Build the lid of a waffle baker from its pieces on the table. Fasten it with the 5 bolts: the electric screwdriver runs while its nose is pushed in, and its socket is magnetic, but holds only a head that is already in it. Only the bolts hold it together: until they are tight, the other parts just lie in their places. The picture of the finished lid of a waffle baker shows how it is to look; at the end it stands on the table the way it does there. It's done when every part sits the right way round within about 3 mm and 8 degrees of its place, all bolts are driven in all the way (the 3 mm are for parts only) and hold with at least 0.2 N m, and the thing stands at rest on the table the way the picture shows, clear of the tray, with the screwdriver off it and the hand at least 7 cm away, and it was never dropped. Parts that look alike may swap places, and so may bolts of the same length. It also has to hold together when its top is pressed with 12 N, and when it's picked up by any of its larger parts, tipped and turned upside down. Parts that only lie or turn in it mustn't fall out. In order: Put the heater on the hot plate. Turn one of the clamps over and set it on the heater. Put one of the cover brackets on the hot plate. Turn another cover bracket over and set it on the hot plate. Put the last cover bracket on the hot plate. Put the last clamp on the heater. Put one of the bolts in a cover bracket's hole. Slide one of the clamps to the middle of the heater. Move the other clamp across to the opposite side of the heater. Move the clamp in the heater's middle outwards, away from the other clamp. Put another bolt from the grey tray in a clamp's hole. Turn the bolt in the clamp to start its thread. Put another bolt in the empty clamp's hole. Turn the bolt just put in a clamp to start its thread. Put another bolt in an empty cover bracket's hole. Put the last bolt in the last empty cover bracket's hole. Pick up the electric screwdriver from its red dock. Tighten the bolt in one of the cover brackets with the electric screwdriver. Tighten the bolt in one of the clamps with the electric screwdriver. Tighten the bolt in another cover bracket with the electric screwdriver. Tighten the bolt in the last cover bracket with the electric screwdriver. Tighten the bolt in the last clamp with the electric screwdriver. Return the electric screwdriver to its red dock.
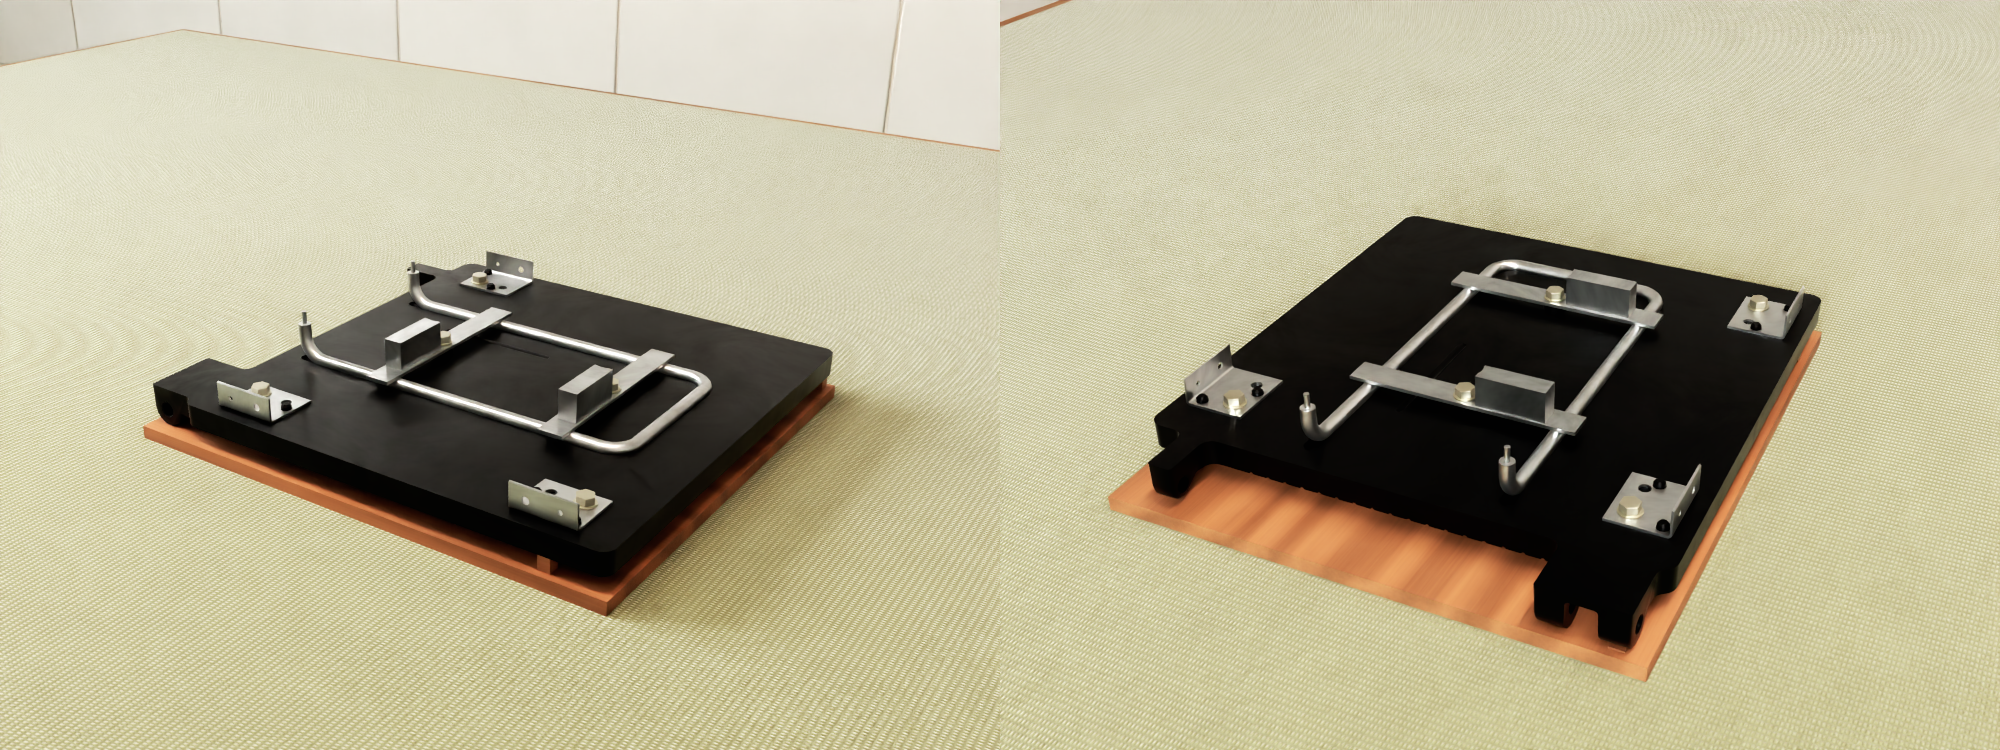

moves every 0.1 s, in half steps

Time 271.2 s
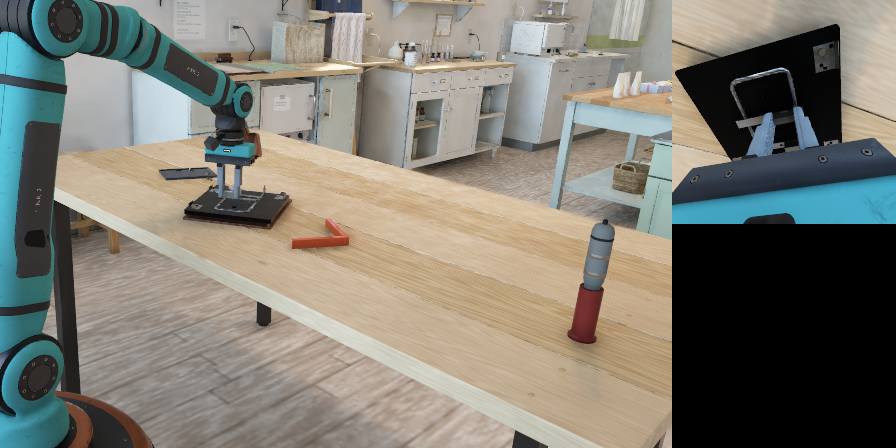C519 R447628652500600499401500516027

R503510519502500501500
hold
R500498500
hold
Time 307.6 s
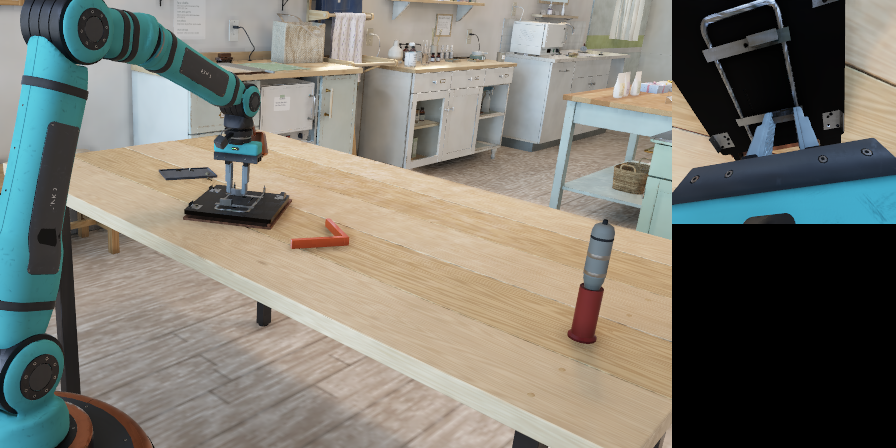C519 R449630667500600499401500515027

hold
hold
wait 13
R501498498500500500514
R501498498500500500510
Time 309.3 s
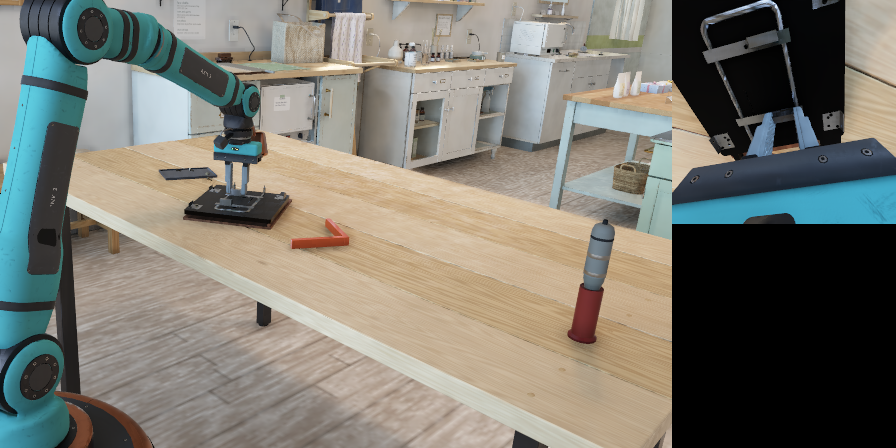C519 R449631667500600499401500515029

hold
hold
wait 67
R499492498
R499486498
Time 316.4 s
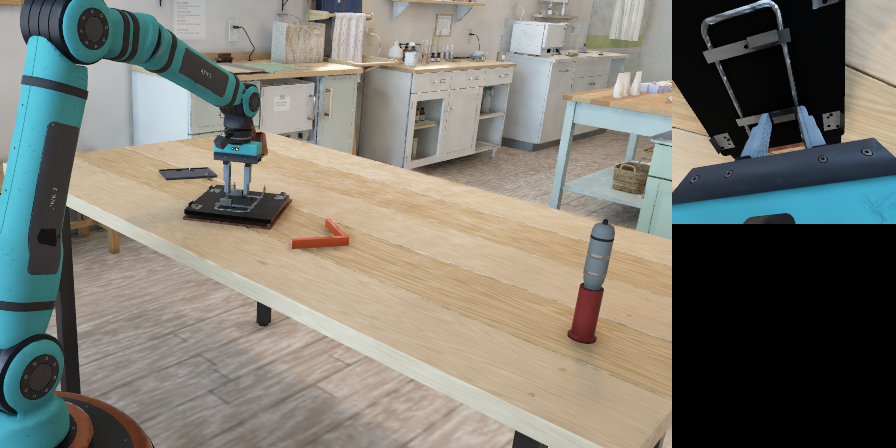C519 R449630667500600499401500515037

R498476499
R499468502500498500500
R491466516500488500503
R476470539500472500500
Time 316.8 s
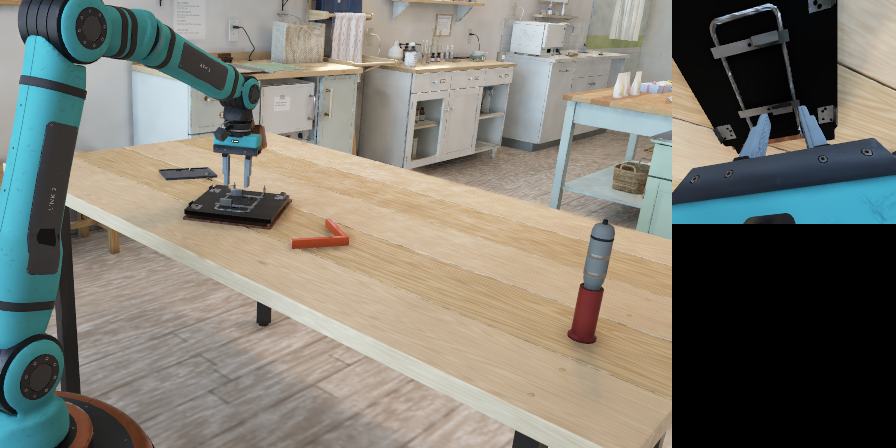C519 R448625668500600499401500511040

R459478565500454500492
R448484587500442500500
R443488598502434501493
R442494602502432501500
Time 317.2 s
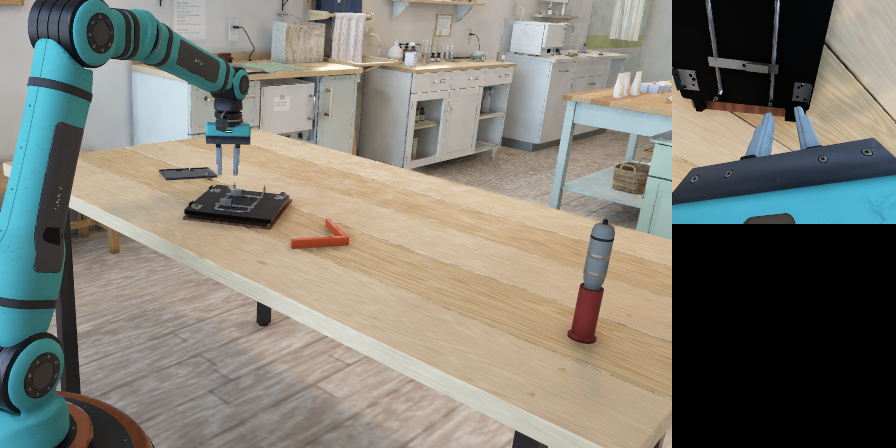C519 R441623681501600499402500481029

R440496602502430501496
R440498602502430501500
R441496600502430501497
R441496600501432502500
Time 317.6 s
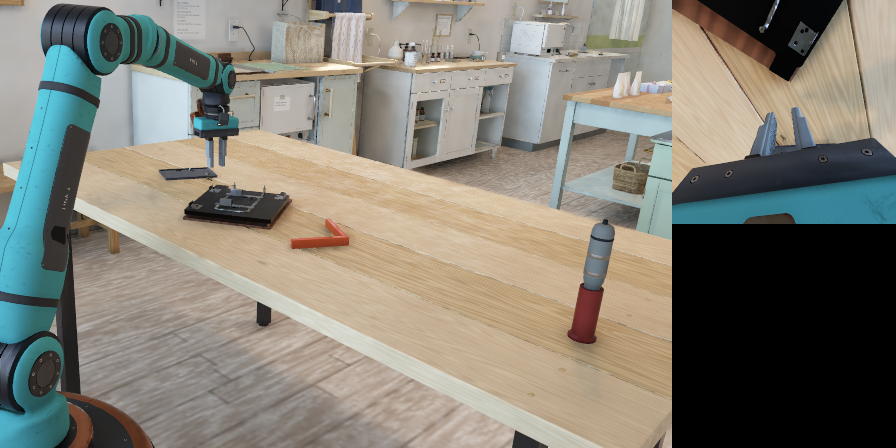C519 R429623702501600500422501437022

R442496594501434502497
R446498589501440502500
R452500576502448501500
R462504560502456501500
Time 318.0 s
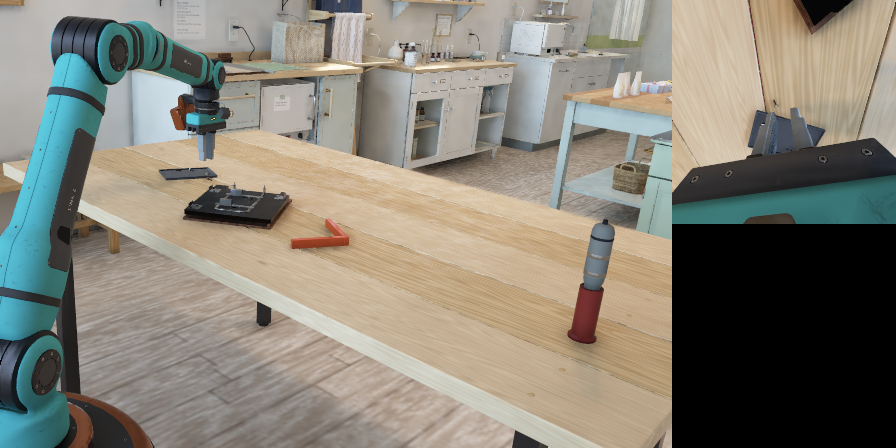C519 R420623717500600500449500414019

R473510542500468500500
R485512523500478500500
R493512510500490500503
R498506501502496501500
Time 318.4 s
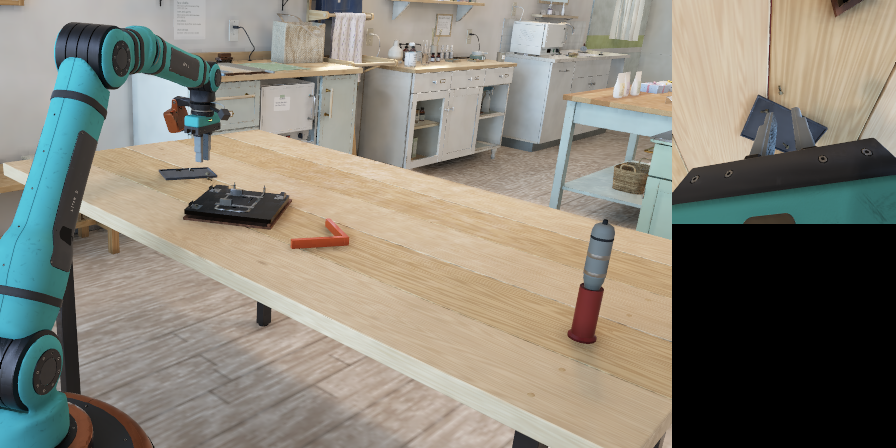C519 R417625722500600500461500408022

R499500498502498501496
hold
R501496498
hold
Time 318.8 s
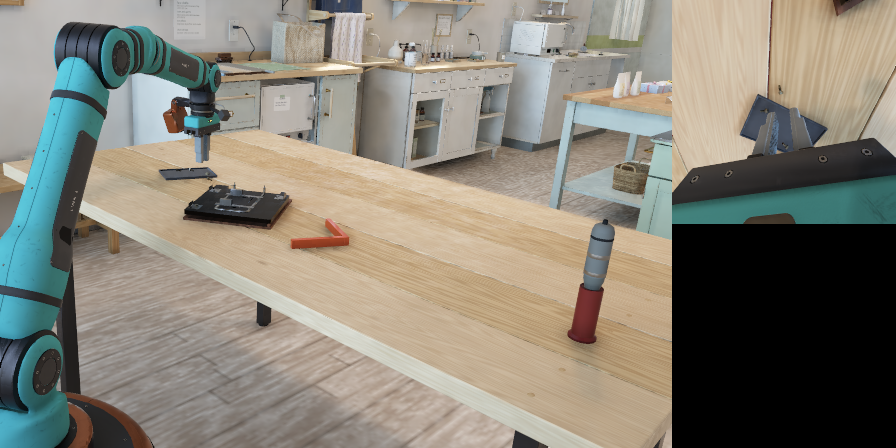C519 R417626722500600501461501408018

hold
hold
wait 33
R501500496500500500503
R510512493
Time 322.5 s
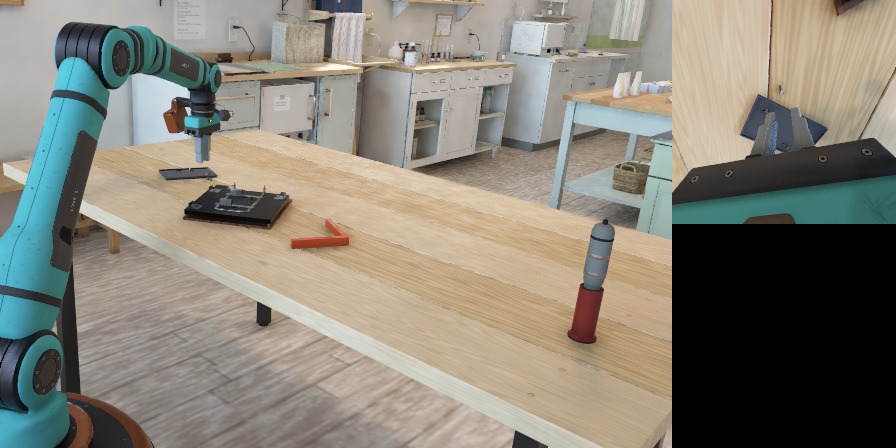C519 R417626722500600500461500408021

R520528489500498500494
R527542487500496500500
R527548487500494500500
R520544489
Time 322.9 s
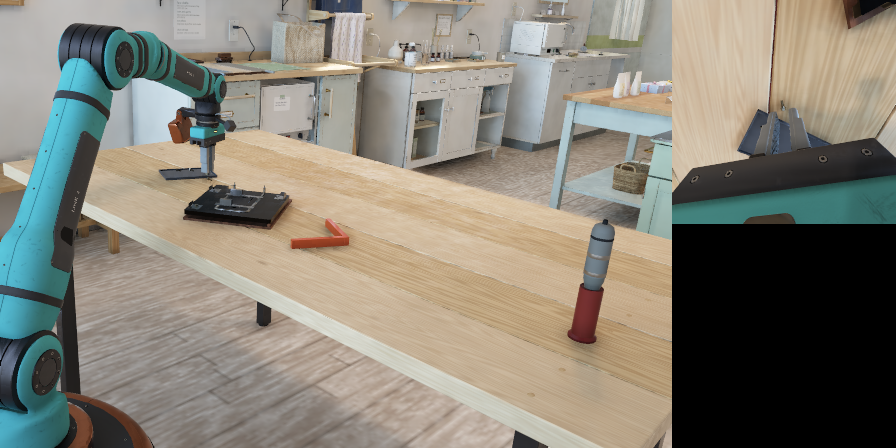C519 R421632720500600500463500407015

R512534493
R505518497
hold
R501500498
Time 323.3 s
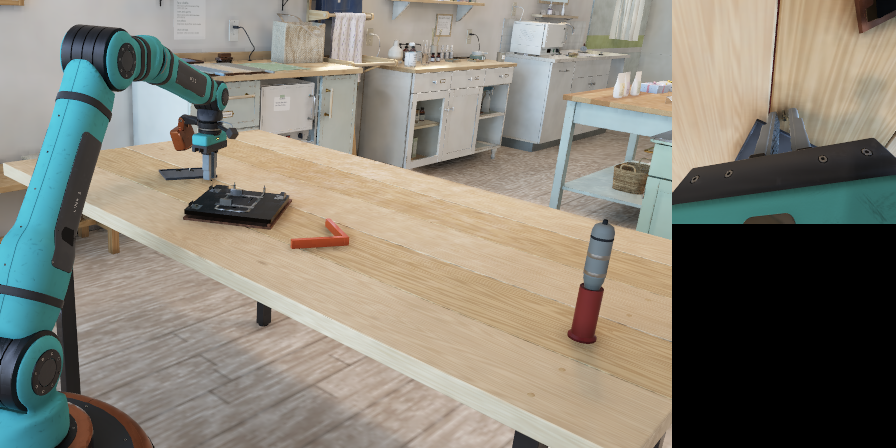C519 R423637720500600500464500407015

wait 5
R499498498
R499500498
R501502498
R501502498
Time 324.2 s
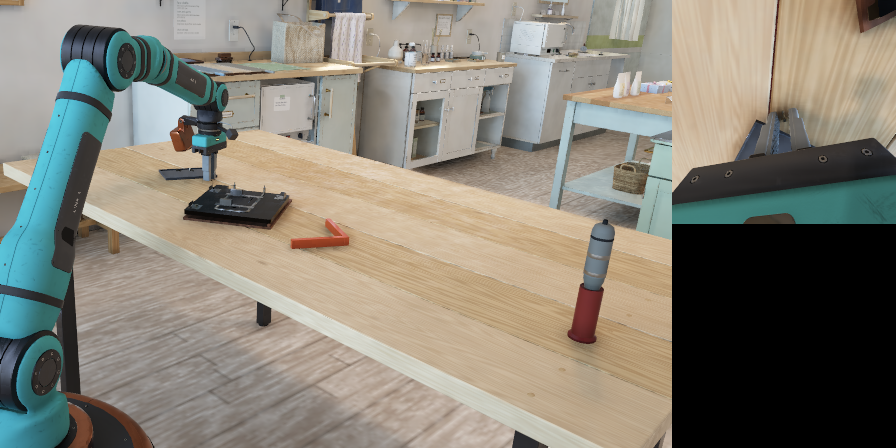C519 R423638720500600500464500407015

R501502498
R501502498
R501502498
R501502498
R501496498
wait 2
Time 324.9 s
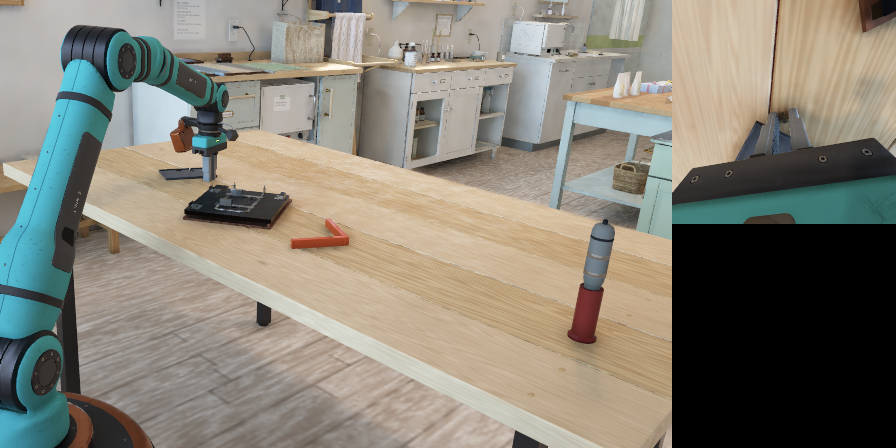C519 R423639720500600500464500407015

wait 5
R501496498500500500485
hold
hold
hold
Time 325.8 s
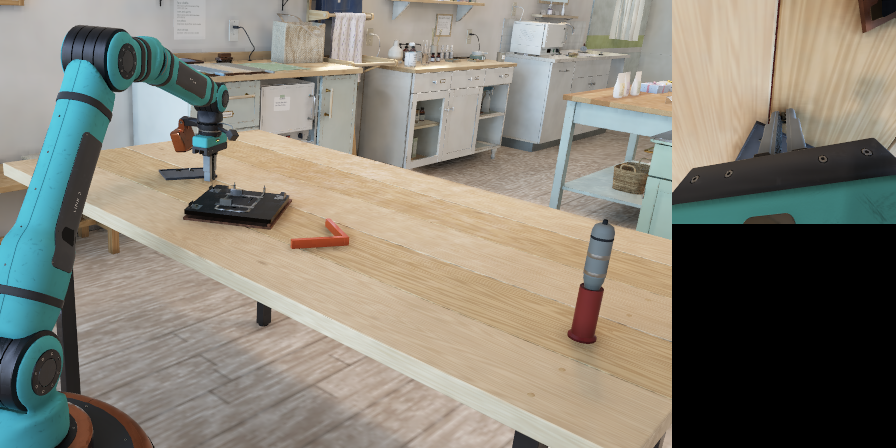C519 R423639720500600500464500407008

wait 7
R499490498
R499472498
R485458502502496501500
R453458514502488501500
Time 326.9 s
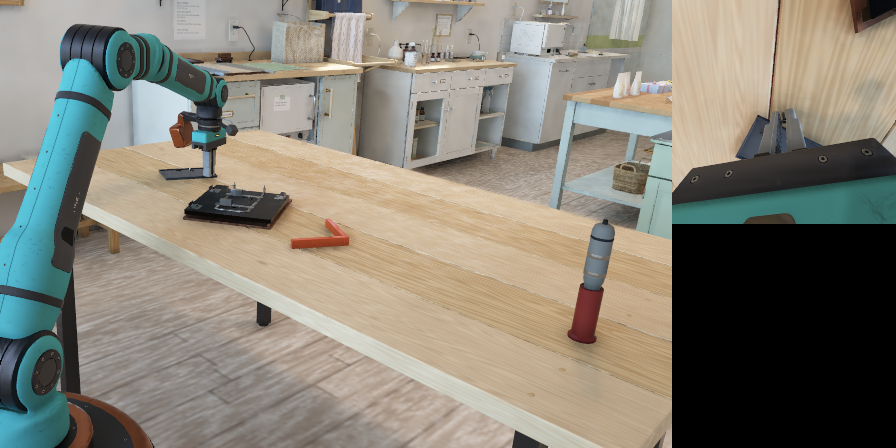C519 R421634720500600501465501406008

R421472523500480500500
R401486528500476500500
R406498525500476500500
R417506520500480500500
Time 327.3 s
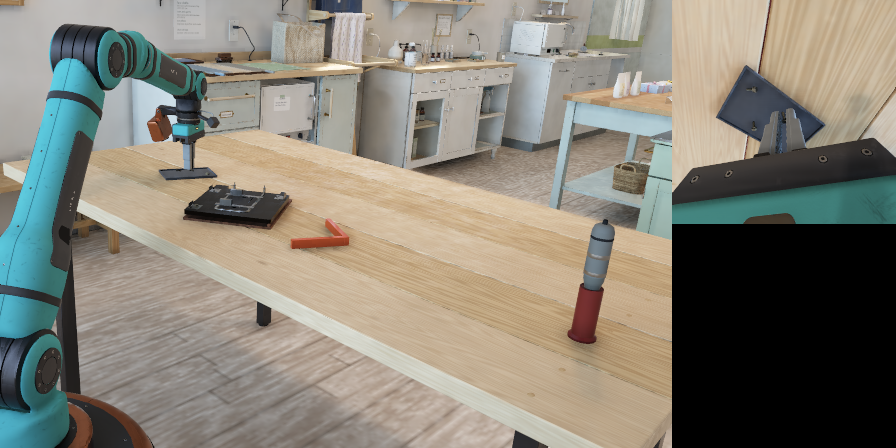C519 R405632725500600500479500402008

R437512516499484502500
R462520510
R482520503
R496514499
